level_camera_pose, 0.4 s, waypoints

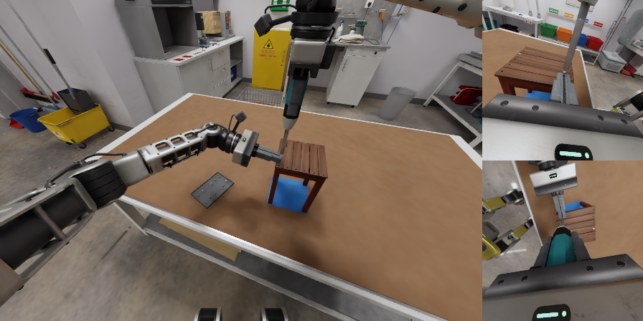R 115 158 338, 0 100 0, 28 0 96, 34. L 106 320 342, 94 17 -29, -30 0 -96, 2. Base. Head 0 44. Camera 531, 0 70 72, 100 0 0
R529540335500600500528500596034 L526580336594517471470500404002 B500500500 E500500

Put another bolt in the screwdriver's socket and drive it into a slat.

R529540334500600501528499596001 L526581336594518471471500404000
